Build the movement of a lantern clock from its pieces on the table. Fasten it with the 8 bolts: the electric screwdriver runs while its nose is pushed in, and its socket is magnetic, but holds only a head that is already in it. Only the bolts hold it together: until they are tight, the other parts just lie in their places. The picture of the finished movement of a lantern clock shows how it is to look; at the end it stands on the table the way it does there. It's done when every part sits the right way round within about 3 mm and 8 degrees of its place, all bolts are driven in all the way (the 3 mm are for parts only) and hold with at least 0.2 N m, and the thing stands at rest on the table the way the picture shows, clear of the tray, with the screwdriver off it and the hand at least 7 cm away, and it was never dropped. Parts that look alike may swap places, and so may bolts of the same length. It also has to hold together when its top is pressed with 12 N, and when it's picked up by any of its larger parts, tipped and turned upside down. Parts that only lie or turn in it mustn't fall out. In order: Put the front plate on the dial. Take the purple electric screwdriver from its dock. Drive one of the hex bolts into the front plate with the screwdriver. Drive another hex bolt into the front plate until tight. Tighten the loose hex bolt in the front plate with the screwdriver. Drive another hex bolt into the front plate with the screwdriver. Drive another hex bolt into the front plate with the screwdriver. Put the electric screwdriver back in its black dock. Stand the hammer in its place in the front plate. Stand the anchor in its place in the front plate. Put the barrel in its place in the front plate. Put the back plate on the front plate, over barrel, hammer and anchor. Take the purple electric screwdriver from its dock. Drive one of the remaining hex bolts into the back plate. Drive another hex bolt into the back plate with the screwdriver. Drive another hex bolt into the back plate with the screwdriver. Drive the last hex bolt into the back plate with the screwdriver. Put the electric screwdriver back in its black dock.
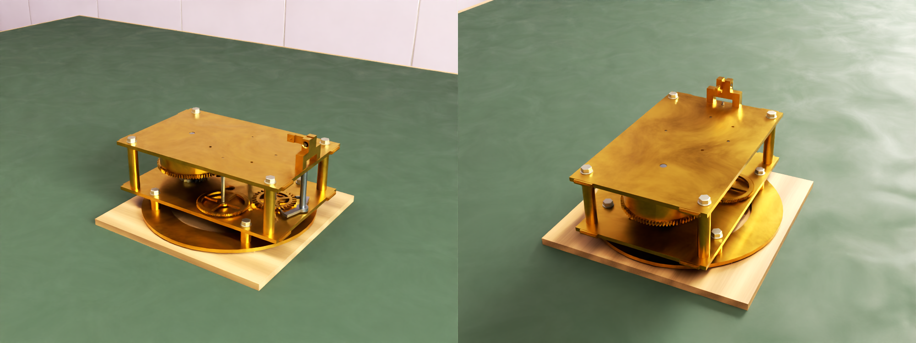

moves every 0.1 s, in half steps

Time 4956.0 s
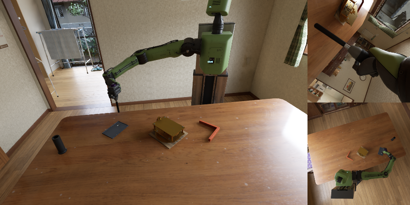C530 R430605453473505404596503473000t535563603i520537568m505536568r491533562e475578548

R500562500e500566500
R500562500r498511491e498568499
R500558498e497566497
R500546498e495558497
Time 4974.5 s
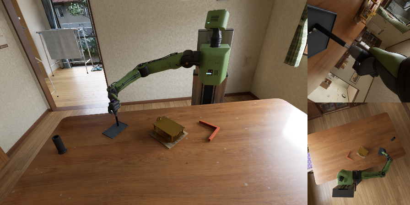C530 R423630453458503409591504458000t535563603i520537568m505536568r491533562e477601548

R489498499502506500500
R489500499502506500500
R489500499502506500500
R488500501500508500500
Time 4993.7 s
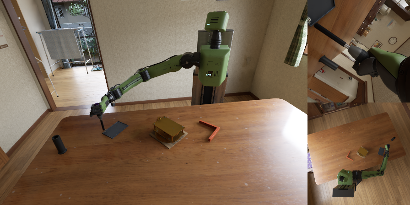C530 R397624446408503460540504408000t535564603i520537568m505536568r491533562e477610543

hold
Rr499511492
hold
hold
Rm501511491
hold
Ri501509488
Rm500511491
hold
hold
hold
hold
Rm499511491
Rr499511491
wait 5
Rm500511491
hold
hold
Ri500509488
hold
hold
R503500503500496498500
R501502506501492498500i501509488
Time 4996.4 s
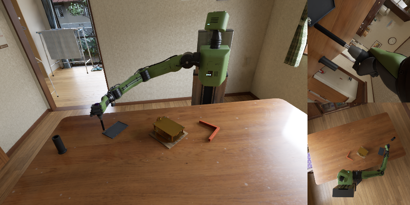C530 R398625446409503459542503409000t535564603i519537568m505536568r491533562e477609543

R500506515501486498500
R499510519500482498500
R498510517500486498500
R502514510
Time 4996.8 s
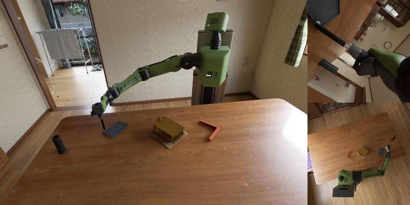C530 R397627449414504450551503414000t535564603i520537568m505536568r491533562e477608545

R502510501500502498500r498511491
R503500497500504500500
R505498497
R507500496i502509488
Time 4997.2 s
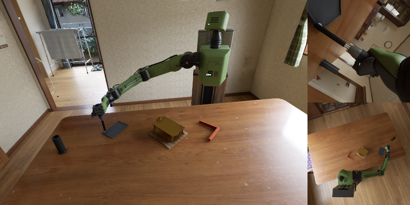C530 R398628449413504451549503413000t535564603i520537568m505536568r490533562e477609544

R505498495
R505498495
R505498497
R505498497500502500500r499511491
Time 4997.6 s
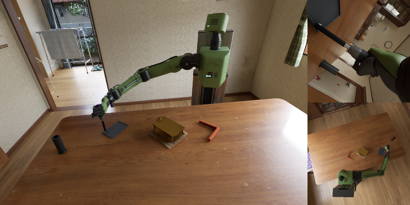C530 R398628447413504451549503413000t535564603i520537568m505536568r490533562e477610544

R505496495500504500500
R507498494m501511491
R507500494501504498500
R502498493501504498500r499511491
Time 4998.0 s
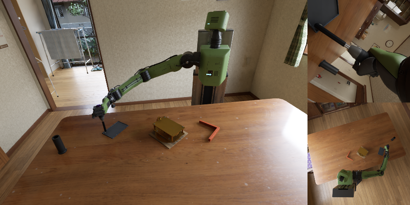C530 R399628446411504454546503411000t535564603i520537568m506536568r490533562e478610544

R504498493500504498500m500511491
R504498493500504500500i501509488
R507492494
R509496496
